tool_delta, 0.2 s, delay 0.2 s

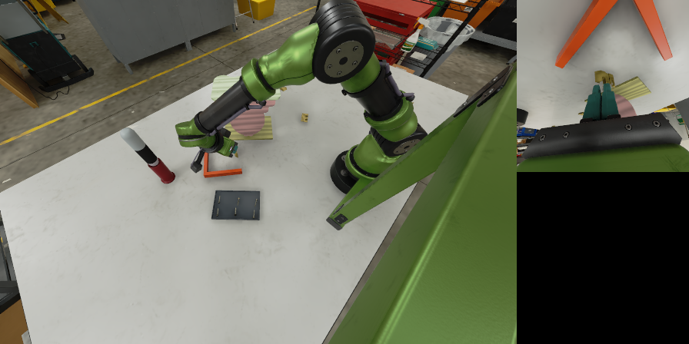R -91 471 378, 27 84 48, -87 0 49, 6. Camera 1291, 0 86 51, 100 0 0

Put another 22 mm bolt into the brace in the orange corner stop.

R507501511500499500499
